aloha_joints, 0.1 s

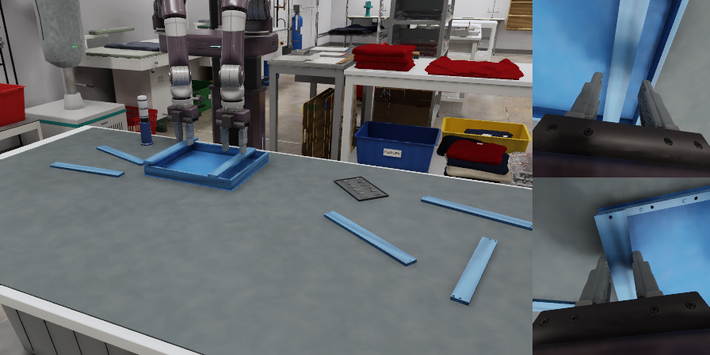R joints -38 65 25 73 0 17 38, 387 68 54, 0 0 -100, 0 100 0, 32. L joints 15 59 26 77 0 18 -15, 459 300 81, 0 0 -100, 0 100 0, 50. Torso joints 830. Base. Camera 1643 933 532, -85 -37 -38, -40 92 0
[0.269, 1.035, 0.453, 1.345, -0.003, 0.312, -0.261, 0.53, -0.666, 1.126, 0.443, 1.276, -0.003, 0.299, 0.669, 0.34, 0.830, 0.000, 0.000, 0.000]

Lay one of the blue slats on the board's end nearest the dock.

[0.269, 1.035, 0.452, 1.345, -0.003, 0.312, -0.261, 0.53, -0.665, 1.138, 0.443, 1.267, -0.005, 0.294, 0.669, 0.24, 0.830, 0.000, 0.000, 0.000]
